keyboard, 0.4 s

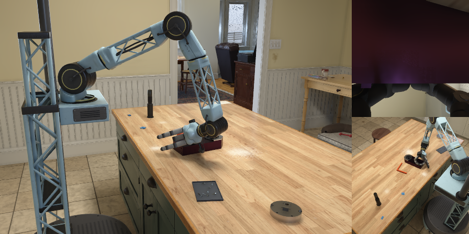R 13 545 1579, -60 43 68, -75 0 -66, 0, tips 0 -13 158, 30 112 167, 0 10 160, -30 113 166. Camera 1362, 0 26 96, 100 0 0

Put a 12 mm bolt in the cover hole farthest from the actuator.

> d2 f2
